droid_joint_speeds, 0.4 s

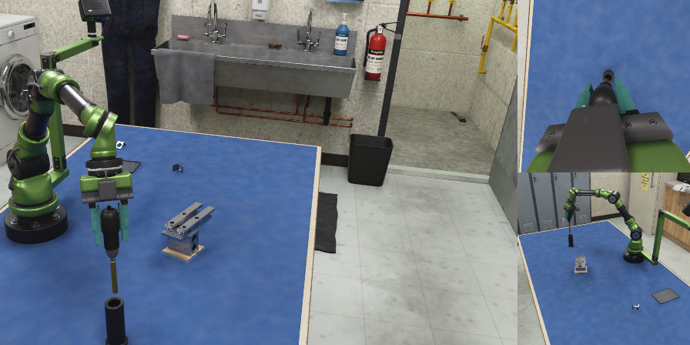R joints 35 29 -11 66 -23 78 -2, 400 -387 271, 17 -30 -94, -90 -44 -2, 40. Camera 770 -1210 832, -10 90 -42, 99 14 6

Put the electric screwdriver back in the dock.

[0.01, 0.02, -0.01, 0.01, 0.01, -0.04, 0.02, 0.68]
